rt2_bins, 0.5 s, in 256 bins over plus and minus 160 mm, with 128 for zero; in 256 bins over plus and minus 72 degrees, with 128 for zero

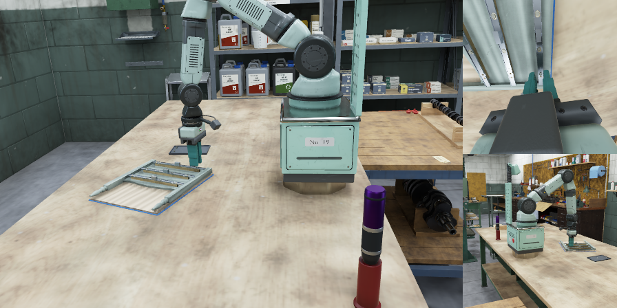R 379 -48 813, 0 0 -100, -21 -98 0, 16. Camera 81 1213 1284, 13 -93 -33, -99 -12 -5

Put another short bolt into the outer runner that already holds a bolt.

0 127 127 122 128 128 128 191
